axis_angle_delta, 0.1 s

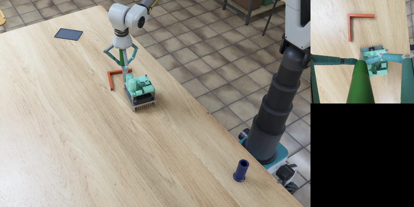R 580 -456 163, -2 -2 -100, -67 75 0, 21, tips 0 -19 165, 13 6 165, -16 7 166. Base. Camera 1096 591 1141, -38 -58 -72, -84 54 1

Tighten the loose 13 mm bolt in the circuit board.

position: 0.2 0.0 1.5; rotation: 0.54 -0.83 -0.11 0.4; gripper: 0.6; thumb: 0.0 1.7 -1.0; index: -1.9 -1.0 -1.4; middle: 1.7 -1.6 -1.4
base: 0.0 0.0 0.0
